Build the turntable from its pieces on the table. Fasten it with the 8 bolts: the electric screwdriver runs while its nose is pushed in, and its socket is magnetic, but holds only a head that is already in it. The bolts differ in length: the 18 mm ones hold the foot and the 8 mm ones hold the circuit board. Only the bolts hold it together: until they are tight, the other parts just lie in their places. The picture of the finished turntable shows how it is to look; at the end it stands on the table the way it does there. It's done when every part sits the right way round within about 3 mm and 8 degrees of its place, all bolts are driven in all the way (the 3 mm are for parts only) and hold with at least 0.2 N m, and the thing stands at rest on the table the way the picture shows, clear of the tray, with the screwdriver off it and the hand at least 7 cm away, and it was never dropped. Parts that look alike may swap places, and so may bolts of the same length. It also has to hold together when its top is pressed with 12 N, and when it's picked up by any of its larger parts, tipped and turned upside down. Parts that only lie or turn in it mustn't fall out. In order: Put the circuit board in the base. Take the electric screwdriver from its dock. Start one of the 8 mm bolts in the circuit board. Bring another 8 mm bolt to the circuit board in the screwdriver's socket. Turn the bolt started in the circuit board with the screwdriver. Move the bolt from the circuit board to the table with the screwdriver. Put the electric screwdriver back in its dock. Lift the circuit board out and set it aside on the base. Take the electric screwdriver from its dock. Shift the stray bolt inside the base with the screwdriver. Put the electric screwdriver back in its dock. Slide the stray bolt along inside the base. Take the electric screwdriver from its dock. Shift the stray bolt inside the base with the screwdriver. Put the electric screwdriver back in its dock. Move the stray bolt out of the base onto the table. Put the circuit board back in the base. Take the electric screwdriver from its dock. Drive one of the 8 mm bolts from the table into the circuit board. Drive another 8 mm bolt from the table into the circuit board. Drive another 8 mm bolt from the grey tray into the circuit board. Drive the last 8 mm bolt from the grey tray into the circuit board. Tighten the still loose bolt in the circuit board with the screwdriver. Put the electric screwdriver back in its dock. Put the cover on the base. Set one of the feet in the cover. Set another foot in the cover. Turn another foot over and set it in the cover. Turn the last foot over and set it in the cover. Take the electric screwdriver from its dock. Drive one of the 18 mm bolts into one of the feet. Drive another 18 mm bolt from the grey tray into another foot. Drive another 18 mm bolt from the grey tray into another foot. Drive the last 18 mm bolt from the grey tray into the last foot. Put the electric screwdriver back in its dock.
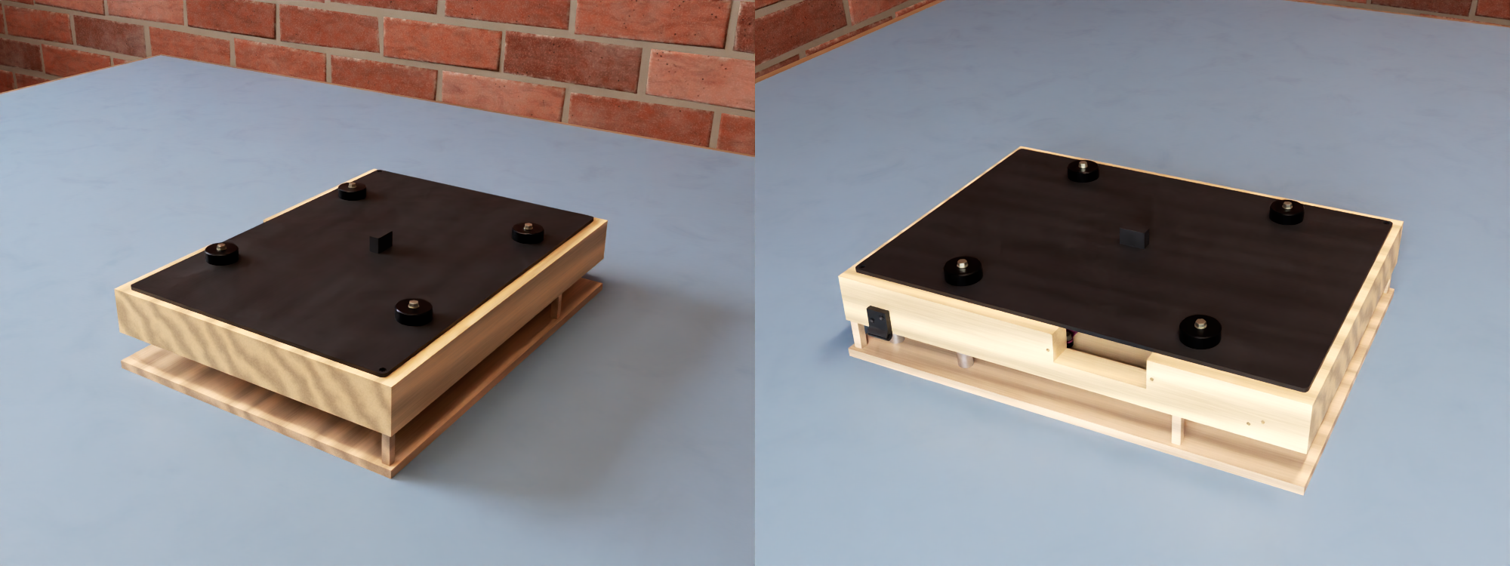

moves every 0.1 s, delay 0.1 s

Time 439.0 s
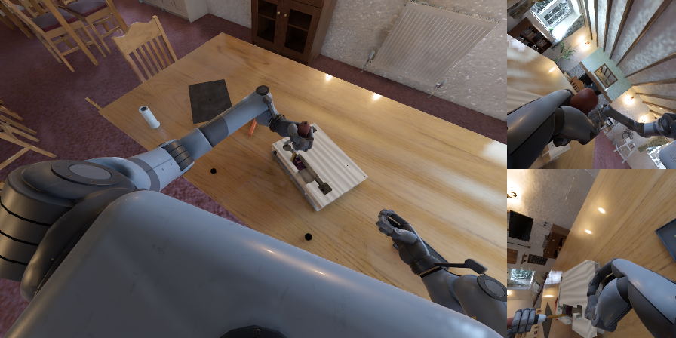C562 R594631280426498567554557562000t518539607i524550609m506543572r487541564e589575159 L539607322508496400400502492000t538441605i524463571m506464570r488468565e445600309 E521562

Lr499489486
Lr499489486
Lr499489486
Lr499489486
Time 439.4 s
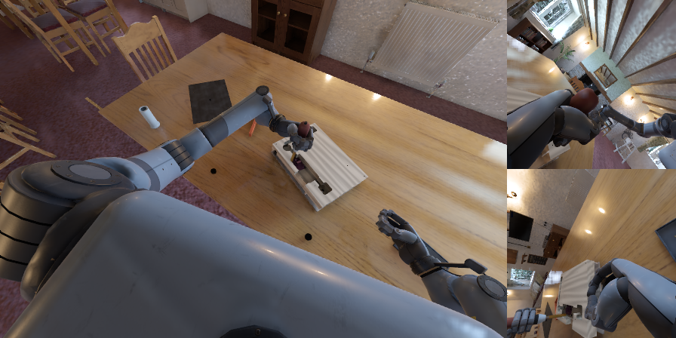C562 R594631280426498567554557562000t518539607i524550609m506543572r487541564e589574159 L539607322508496400400502492000t538441605i524463571m506464570r488468565e445600310 E521562

L500501501r499489486
L500502500r499489486
Lr499489486
L500502500r499489486
